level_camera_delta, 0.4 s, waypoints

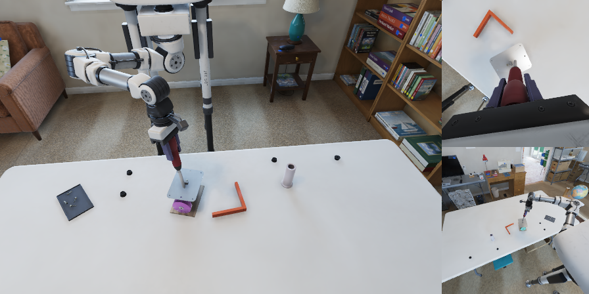R -162 591 600, 11 99 -10, -42 -4 -91, 37. Base. Camera 851, -1 69 73, 100 1 0

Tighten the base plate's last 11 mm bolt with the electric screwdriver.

R516497486510501511464 B500500500
